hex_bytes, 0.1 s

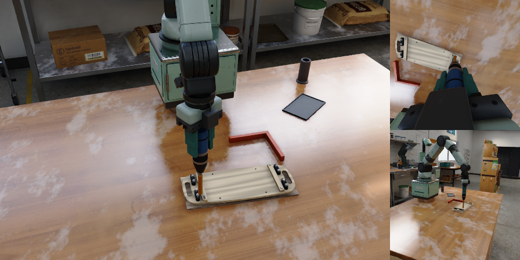R 13 582 725, 2 100 -1, -77 1 -64, 36. Camera 1541, 0 59 81, 100 0 0

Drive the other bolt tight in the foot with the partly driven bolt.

7DE7FC817800800800B71
